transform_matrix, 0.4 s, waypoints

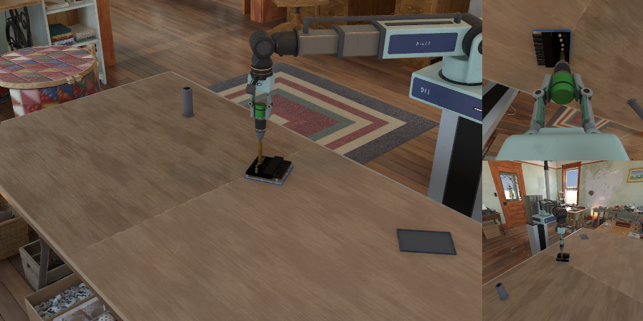R 615 -350 207, 0 -1 -100, 50 -87 1, 35. Base. Camera 1782 924 1040, -56 -66 -50, -76 65 -1
matrix: 0.867 0.499 -0.001 0.615 0.499 -0.867 -0.011 -0.350 -0.006 0.009 -1.000 0.207; gripper: 0.035
base: 0.000 0.000 0.000

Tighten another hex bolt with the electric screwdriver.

matrix: 0.867 0.498 0.002 0.616 0.498 -0.867 -0.012 -0.351 -0.004 0.012 -1.000 0.204; gripper: 0.020
